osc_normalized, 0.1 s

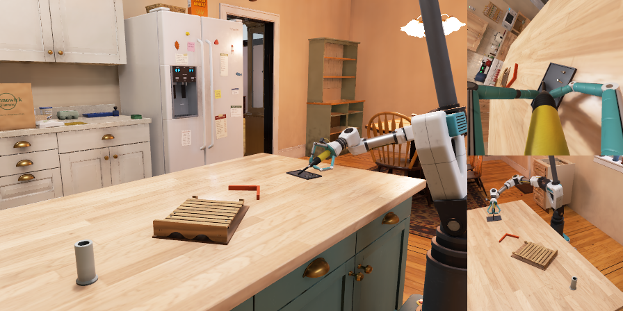R 690 -196 33, 35 81 -47, -18 -44 -88, 20, tips 0 -17 166, 15 7 166, -14 7 166. Base. Camera -233 1284 446, 68 -71 -20, -72 -69 -1

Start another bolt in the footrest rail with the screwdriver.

[0.002, 0.005, 0.000, 0.000, 0.000, 0.000, 0.94, 0.000, 0.000, 0.000, 0.000, 0.000, 0.000, 0.000, 0.000, 0.000, 0.000, 0.000, 0.000]
